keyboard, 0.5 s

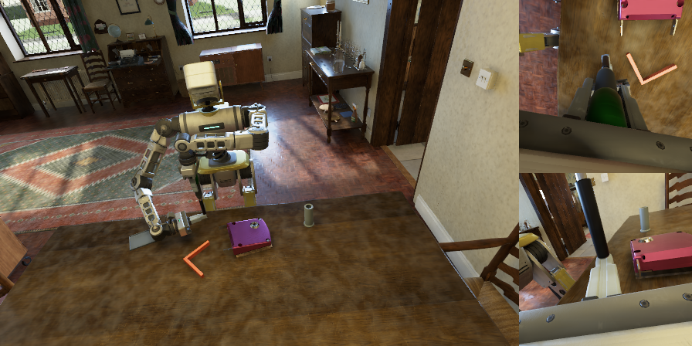R -350 879 973, 92 -1 38, 38 1 -92, 0. L -347 709 976, 0 100 0, 2 0 -100, 34. Base. Camera 987, -6 57 82, 99 11 0

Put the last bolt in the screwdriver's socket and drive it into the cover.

L> x10
